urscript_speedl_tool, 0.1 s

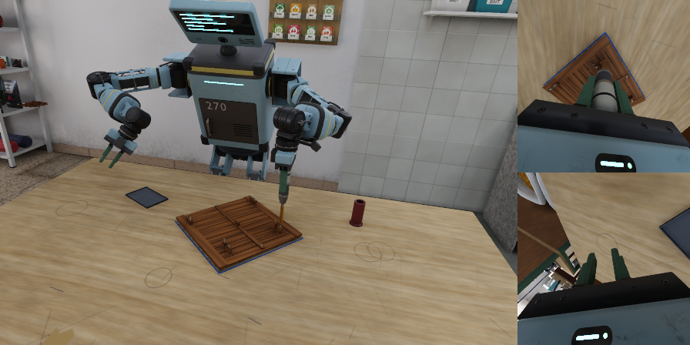R -558 511 1172, -55 77 -33, 80 59 4, 28. L 98 456 924, 0 100 -1, -24 -1 -97, 31. Base. Camera 646, 2 41 91, 100 -4 0

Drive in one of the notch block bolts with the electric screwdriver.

speedl(in_tool([0.000, 0.000, 0.000, 0.00, 0.00, 0.00]), a=5) # right
rq_move(190) # right
speedl(in_tool([0.001, 0.001, 0.005, 0.00, 0.00, 0.00]), a=5) # left
rq_move(255) # left
set_base([0.000, 0.000, 0.00])
